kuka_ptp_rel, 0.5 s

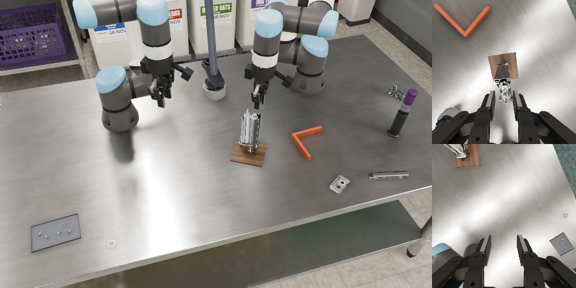R joints 4 -21 108 87 90 -51, 389 -261 341, -1 0 -100, 82 -57 0, 40. L joints 32 0 103 103 89 83, 396 46 261, 0 -2 -100, 77 -63 1, 28. Camera 1279 -348 1043, -67 19 -72, 27 96 -1

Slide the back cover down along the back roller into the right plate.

L: PTP_REL {A1 -12.19, A2 -0.32, A3 2.67, A4 -1.10, A5 -3.59, A6 -7.04}
L: GRIP(32.6)
